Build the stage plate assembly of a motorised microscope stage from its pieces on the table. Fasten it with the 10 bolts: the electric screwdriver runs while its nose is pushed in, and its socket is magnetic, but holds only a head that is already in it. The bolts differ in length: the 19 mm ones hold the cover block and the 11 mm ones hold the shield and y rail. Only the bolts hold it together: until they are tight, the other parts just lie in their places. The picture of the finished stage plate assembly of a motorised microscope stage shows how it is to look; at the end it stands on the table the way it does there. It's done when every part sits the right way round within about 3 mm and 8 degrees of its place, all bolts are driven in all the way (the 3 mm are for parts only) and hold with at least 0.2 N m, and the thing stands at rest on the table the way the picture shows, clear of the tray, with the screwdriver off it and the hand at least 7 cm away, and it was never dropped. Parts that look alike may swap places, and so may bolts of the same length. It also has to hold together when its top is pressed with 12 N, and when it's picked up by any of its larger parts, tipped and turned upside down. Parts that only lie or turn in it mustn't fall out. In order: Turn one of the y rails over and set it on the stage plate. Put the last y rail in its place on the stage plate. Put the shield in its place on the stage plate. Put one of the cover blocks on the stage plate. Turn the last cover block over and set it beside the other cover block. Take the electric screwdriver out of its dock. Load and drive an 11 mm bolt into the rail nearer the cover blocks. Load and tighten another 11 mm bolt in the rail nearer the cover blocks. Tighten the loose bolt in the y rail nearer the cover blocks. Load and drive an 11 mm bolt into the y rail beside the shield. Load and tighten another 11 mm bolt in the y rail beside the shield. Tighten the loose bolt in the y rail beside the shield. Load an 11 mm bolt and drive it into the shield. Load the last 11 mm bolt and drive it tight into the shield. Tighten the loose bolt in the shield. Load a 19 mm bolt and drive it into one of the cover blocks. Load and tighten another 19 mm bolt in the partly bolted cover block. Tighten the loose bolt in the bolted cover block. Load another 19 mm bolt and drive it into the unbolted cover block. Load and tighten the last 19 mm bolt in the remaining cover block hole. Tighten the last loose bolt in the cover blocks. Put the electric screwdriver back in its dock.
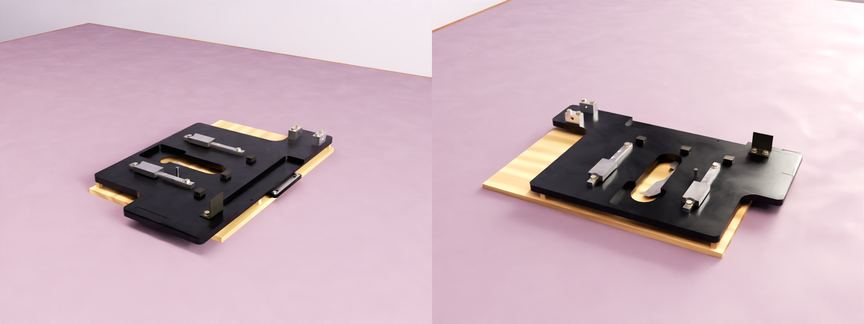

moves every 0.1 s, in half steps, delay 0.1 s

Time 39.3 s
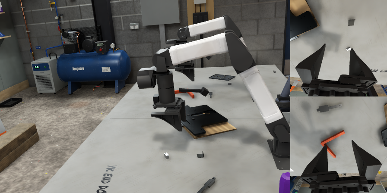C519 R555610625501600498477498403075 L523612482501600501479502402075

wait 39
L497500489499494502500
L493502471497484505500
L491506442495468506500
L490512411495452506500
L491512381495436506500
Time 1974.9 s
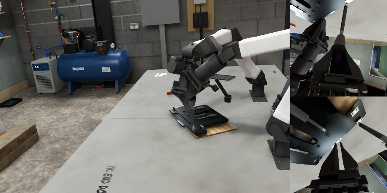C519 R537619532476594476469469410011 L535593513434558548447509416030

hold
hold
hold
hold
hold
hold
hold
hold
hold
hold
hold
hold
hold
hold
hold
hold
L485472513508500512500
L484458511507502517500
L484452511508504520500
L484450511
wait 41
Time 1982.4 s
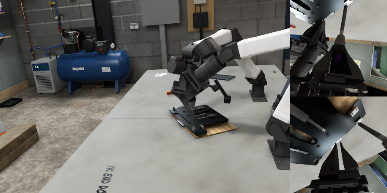C519 R537619532476594476469469410011 L534595513434559547446508416030

hold
hold
hold
hold
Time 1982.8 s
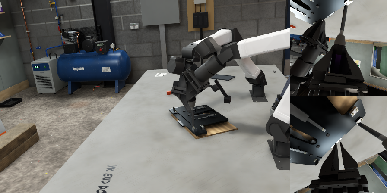C519 R537619532476594476469469410011 L534595513434559547446508416030

hold
hold
hold
hold
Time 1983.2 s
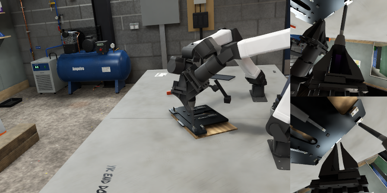C519 R537619532476594476469469410011 L534595513434559547446508416030

hold
hold
hold
hold
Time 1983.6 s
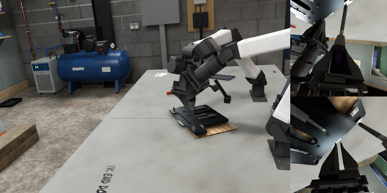C519 R537619532476594476469469410011 L534595513434559547446508416030

hold
hold
hold
hold
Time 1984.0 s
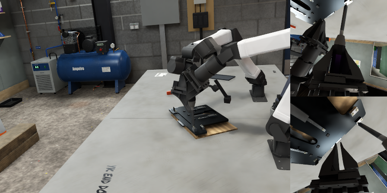C519 R537619532476594476469469410011 L534595513434559547446508416030

hold
hold
hold
hold
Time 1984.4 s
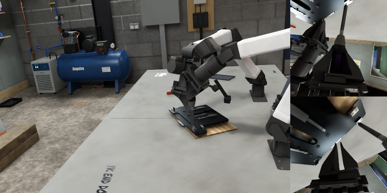C519 R537619532476594476469469410011 L534595513434559547446508416030

hold
hold
hold
hold
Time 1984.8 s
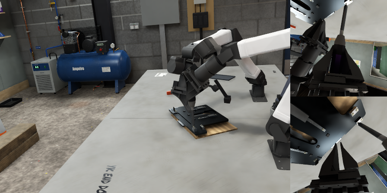C519 R537619532476594476469469410011 L534595513434559547446508416030

hold
hold
hold
hold
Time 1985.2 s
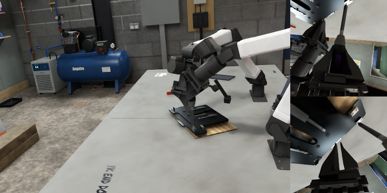C519 R537619532476594476469469410011 L534595513434559547446508416030

hold
hold
hold
hold
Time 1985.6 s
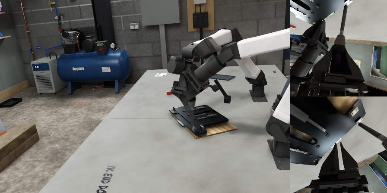C519 R537619532476594476469469410011 L534595513434559547446508416030

hold
hold
hold
hold
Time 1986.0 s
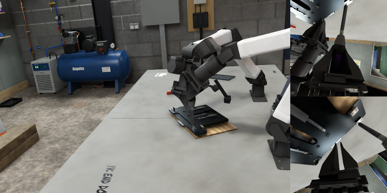C519 R537619532476594476469469410011 L534595513434559547446508416030

hold
hold
hold
hold
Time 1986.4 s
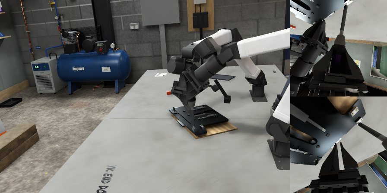C519 R537619532476594476469469410011 L534595513434559547446508416030

hold
hold
hold
hold
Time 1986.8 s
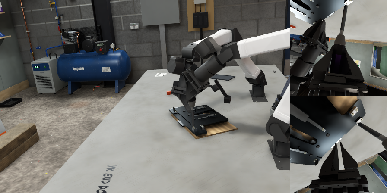C519 R537619532476594476469469410011 L534595513434559547446508416030

hold
L481474514
L492492507503500503500
L505512496497500497500
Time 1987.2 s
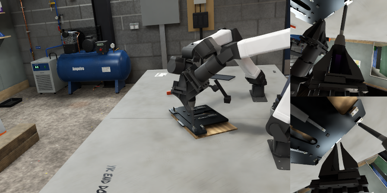C519 R537619532476594476469469410011 L534595513434559547446508416030

L521540485490500486500
L534568475482500476500
L545588468478500469500
L553604461474500464500
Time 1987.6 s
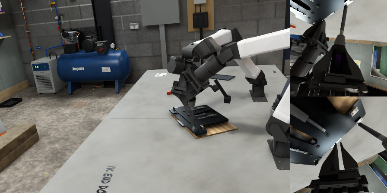C519 R537619532476594476469469410011 L535595513435559547446507416030

L555606460472500462500
L555604460
L555602460
hold
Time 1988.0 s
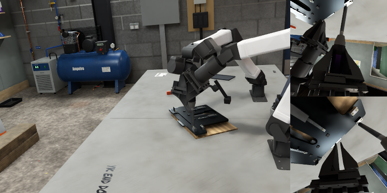C519 R537619532476594476469469410011 L535596513435560547446507416030

L555598460
hold
L555598460
hold
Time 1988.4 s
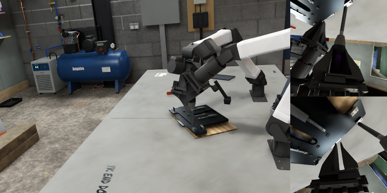C519 R537619532476594476469469410011 L535596513435560547446507416030

L555600460
hold
hold
L554600459
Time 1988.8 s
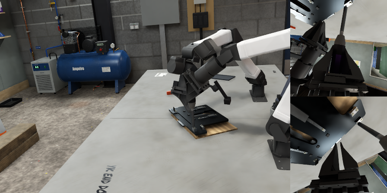C519 R537619532476594476469469410011 L535597513435560547446507416030

hold
L552600459
L553600461
hold
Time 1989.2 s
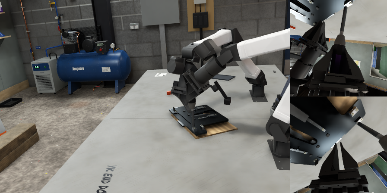C519 R537619532476594476469469410011 L535597513435560547446507416030

L556600462
L555602460
hold
L554602459
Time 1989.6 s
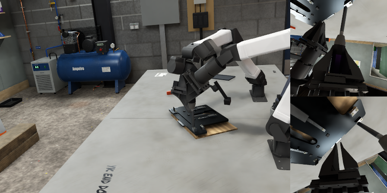C519 R537619532476594476469469410011 L535597513435560547446507416030

hold
hold
hold
hold
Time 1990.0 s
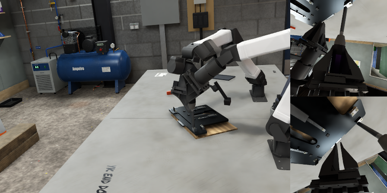C519 R537619532476594476469469410011 L535597513435560547447507416030

L557600460
hold
hold
L557600460
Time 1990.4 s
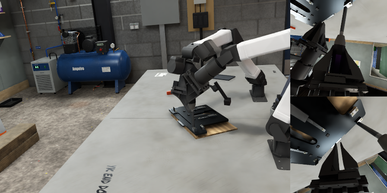C519 R537619532476594476469469410011 L535598513435560547446507416030

hold
hold
L557600460
hold
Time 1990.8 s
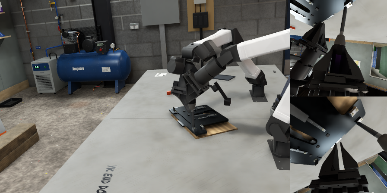C519 R537619532476594476469469410011 L535598513435560547446507416030

L555602460
hold
hold
hold
